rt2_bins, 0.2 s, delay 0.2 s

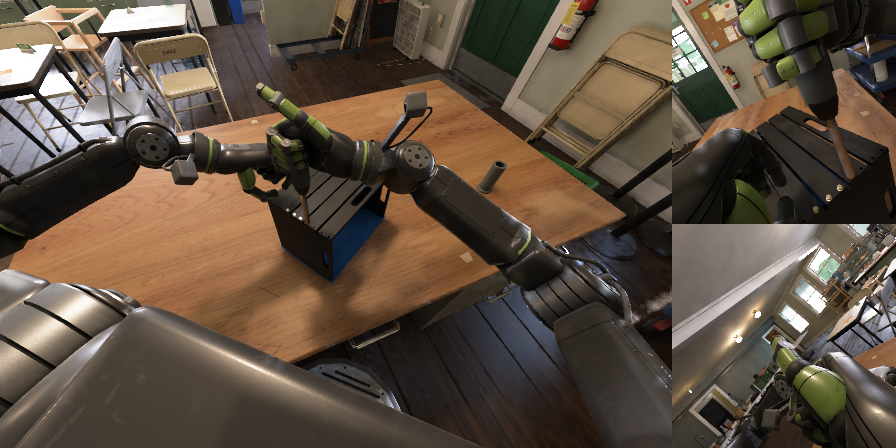R 303 218 401, -83 55 9, 56 81 16, 0, tips 64 95 80, 22 34 62, 6 32 58, -11 29 54, -28 42 70. L 386 253 235, 8 -37 -93, -80 53 -28, 2, tips 17 -35 107, 19 -60 108, 6 -43 74, -10 -40 66, -22 -39 60. Base. Camera 91 28 609, 56 20 -81, 35 -94 0

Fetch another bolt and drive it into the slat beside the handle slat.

0 129 127 127 130 128 128 255 128 128 128 128 128 128 128 128 128 128 128 128 128 128 128 143 154 138 129 112 154 250 128 128 128 128 128 128 128 128 128 128 128 128 128 128 128 128 128 128
